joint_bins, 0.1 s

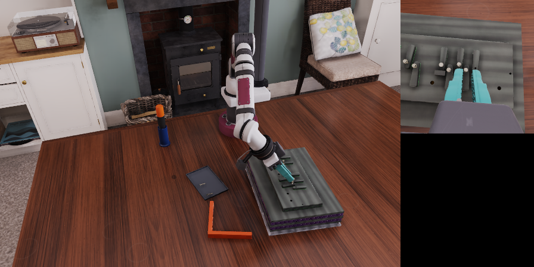R joints 18 47 79 15 80 -142, 473 -6 893, 5 58 -81, 99 -12 -2, 12. Camera 1127 -416 1604, -79 17 -59, 25 97 -5

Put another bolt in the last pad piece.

128 127 129 127 128 133 38
